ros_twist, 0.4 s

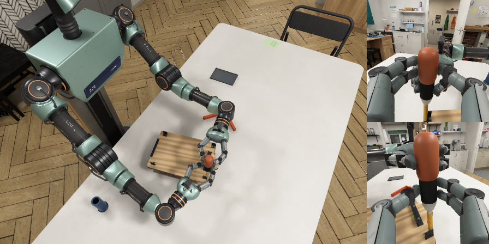R 679 -97 203, 19 98 -1, 98 -19 0, 22, tips 0 -19 144, 12 20 146, -12 20 146. L 681 -84 250, 16 -99 -2, -99 -16 0, 27, tips 0 23 145, 12 -22 145, -12 -22 145. Base. Camera 831 -444 1088, -32 46 -83, 86 51 -5

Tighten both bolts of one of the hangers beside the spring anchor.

right_twist: {linear: {x: -0.001, y: -0.001, z: 0.008}, angular: {x: 0.00, y: 0.00, z: 0.00}}
right_gripper: {position: 0.008}
right_thumb: {thumb_x: 0.000, thumb_y: 0.000, thumb_z: 0.000}
right_index: {index_x: 0.000, index_y: 0.000, index_z: 0.000}
right_middle: {middle_x: 0.000, middle_y: 0.000, middle_z: 0.000}
left_twist: {linear: {x: 0.000, y: 0.001, z: 0.008}, angular: {x: 0.00, y: 0.00, z: 0.00}}
left_gripper: {position: 0.012}
left_thumb: {thumb_x: 0.000, thumb_y: 0.000, thumb_z: 0.000}
left_index: {index_x: 0.000, index_y: 0.000, index_z: 0.000}
left_middle: {middle_x: 0.000, middle_y: 0.000, middle_z: 0.000}
cmd_vel: {linear: {x: 0.000, y: 0.000}, angular: {z: 0.000}}
